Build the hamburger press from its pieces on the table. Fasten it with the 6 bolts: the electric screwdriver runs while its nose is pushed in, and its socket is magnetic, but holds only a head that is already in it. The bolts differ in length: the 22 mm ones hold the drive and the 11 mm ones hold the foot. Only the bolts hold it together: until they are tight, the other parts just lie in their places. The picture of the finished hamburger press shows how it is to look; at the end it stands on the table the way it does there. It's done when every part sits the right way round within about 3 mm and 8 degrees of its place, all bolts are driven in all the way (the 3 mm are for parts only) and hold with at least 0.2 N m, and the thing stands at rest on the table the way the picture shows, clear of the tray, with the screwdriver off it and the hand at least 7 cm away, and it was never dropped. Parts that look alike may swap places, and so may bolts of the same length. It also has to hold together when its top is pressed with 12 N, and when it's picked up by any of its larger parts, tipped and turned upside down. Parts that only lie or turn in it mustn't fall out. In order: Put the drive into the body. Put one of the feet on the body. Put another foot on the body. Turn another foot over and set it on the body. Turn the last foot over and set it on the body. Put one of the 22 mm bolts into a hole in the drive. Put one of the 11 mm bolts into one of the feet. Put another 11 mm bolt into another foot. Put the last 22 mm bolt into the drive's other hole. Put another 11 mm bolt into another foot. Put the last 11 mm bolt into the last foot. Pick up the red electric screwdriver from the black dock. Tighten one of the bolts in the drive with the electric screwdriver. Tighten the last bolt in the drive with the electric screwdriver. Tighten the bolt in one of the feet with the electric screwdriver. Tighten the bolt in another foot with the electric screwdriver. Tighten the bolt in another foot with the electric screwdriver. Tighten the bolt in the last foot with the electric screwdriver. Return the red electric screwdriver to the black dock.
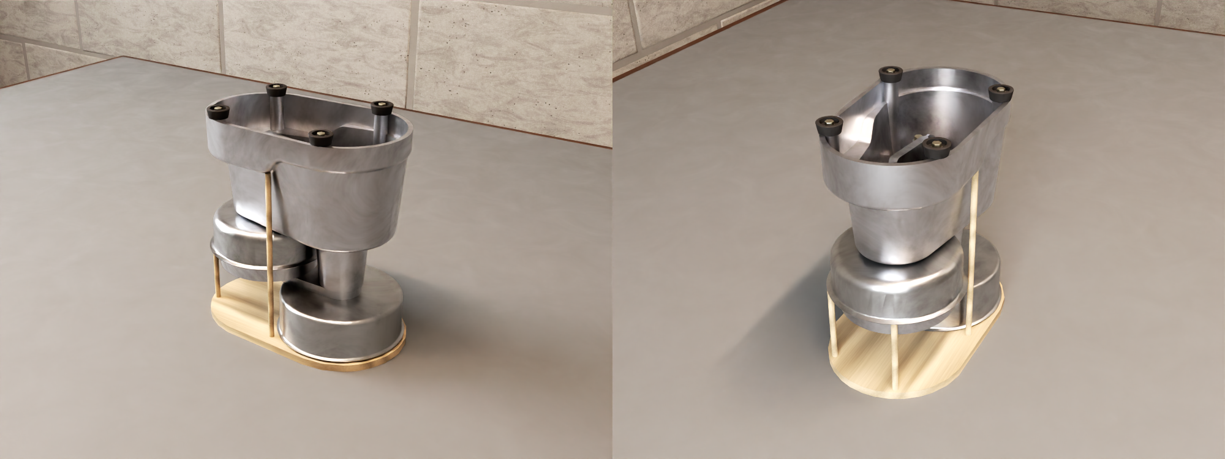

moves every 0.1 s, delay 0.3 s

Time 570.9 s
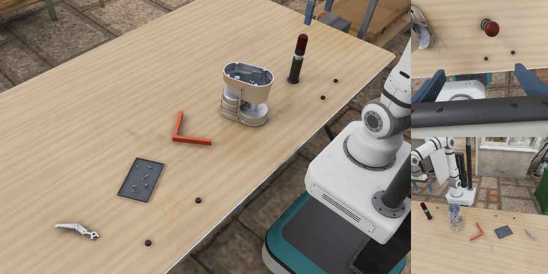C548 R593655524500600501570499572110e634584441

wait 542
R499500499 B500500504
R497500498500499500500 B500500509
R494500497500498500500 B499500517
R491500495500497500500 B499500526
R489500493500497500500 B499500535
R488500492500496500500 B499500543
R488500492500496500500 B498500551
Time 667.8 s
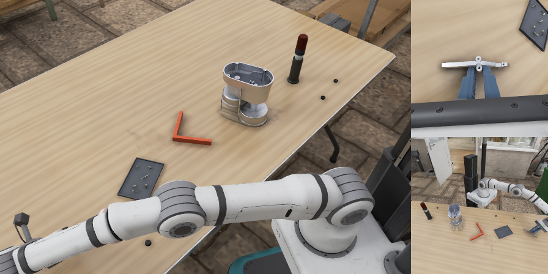C548 R414728367522570568584451524012e488663348

R499484496495493497500
R500484498492488496500
R499486501488483494500
R497491501485479492500
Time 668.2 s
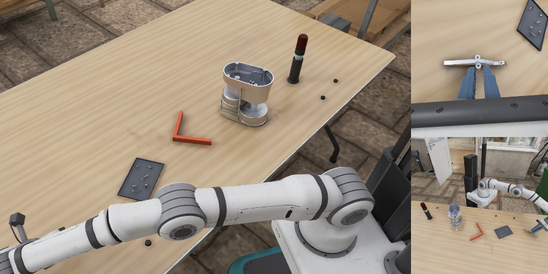C548 R413725365522570567584451524012e488664347

R496493502484477491500
R496494502483477491500
R494495502483477491500
R493496502484477492500
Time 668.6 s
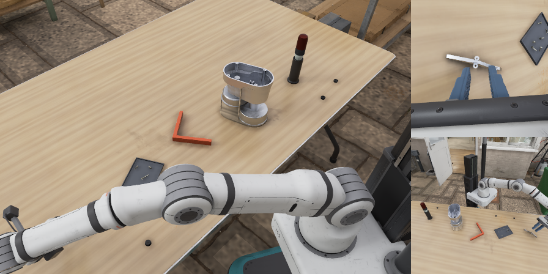C548 R412719365514579559569450551028e491650350

R493497503484477492500
R493497503483477491500
R492499504483477491500
R493501503484477491500
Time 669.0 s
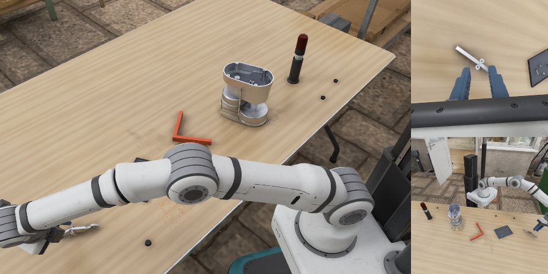C548 R410717366507590543540458582028e494642356

R495501503484477491500
R496502503484478492500
R497505503486481493500
R499507502490485495500
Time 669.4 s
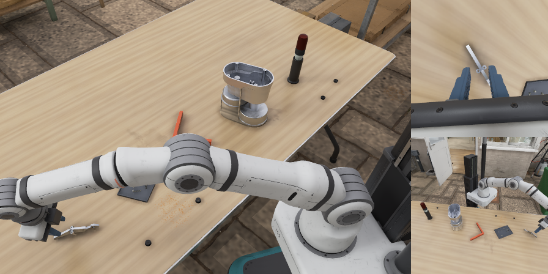C548 R407717367508596525509474596028e492643362

R499507501494491497500
R500505501
R500504501
hold
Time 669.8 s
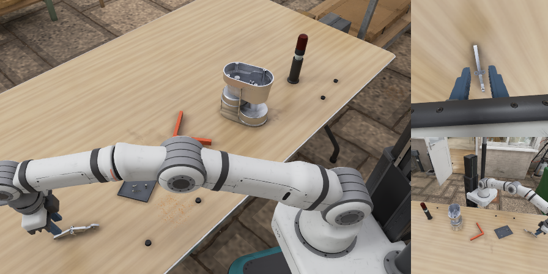C548 R405719368515599507475497597028e489651367

hold
hold
hold
hold
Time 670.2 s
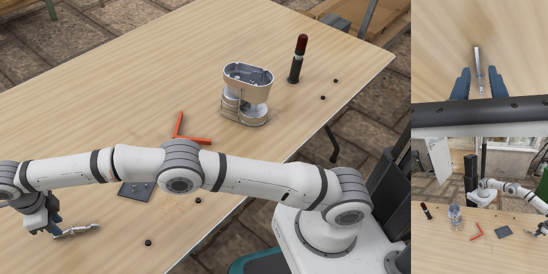C548 R405721368516599505473499596028e488653368

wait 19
R501501500
R501503500
R502506499500499499500
R502510499
R503513499500499499500
R503515500
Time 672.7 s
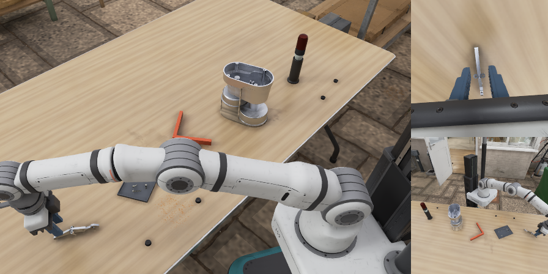C548 R405721368516599505473499596028e488653368

R503515500
R503513501
R502509501
R501506501
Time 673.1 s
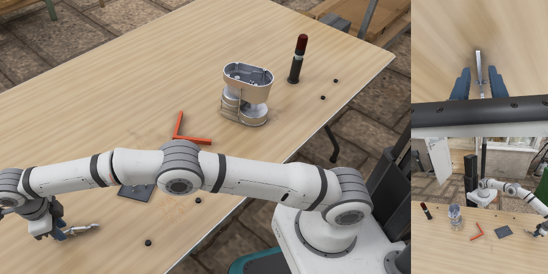C548 R406726368517598506471499596028e488654368

R500503500500500500472
hold
hold
hold
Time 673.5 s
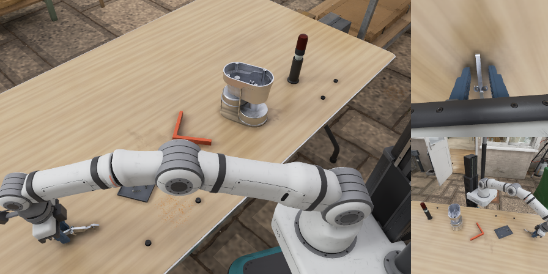C548 R407731368517598506471499596028e488654368

hold
hold
hold
hold
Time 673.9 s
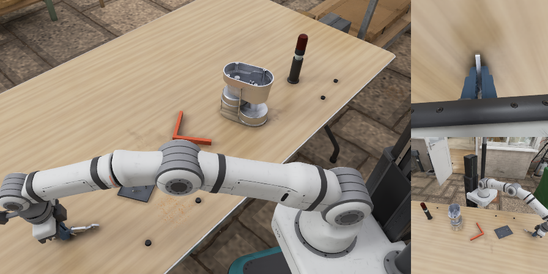C548 R407731368517598506471499596005e487654368

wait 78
R500497500
R500493501
R501484502500501501500
R503474503499502502500
R508465508499504503500
R514462514499506504500
